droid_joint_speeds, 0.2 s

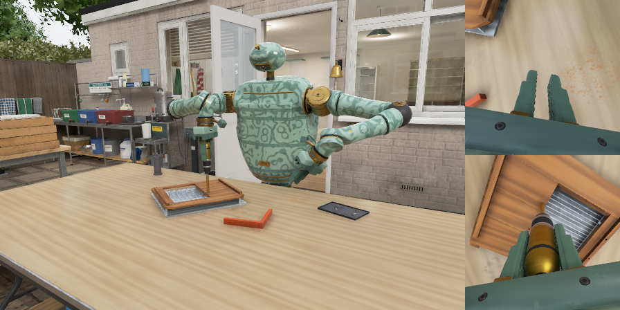R joints 96 20 -82 93 -135 119 111, 508 -58 940, 1 0 -100, 98 18 1, 31. L joints 45 82 -56 125 126 -62 101, 362 246 855, -1 -65 -76, -85 41 -34, 16. Torso joints 259. Base. Camera 1456 730 1182, -80 -56 -19, -57 82 -2

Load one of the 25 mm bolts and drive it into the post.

[0.00, 0.00, 0.00, 0.00, 0.00, 0.00, 0.00, 0.84, 0.11, 0.30, 0.06, 0.10, -0.42, -0.62, -0.12, 0.83, 0.000, 0.000, 0.000, 0.00]
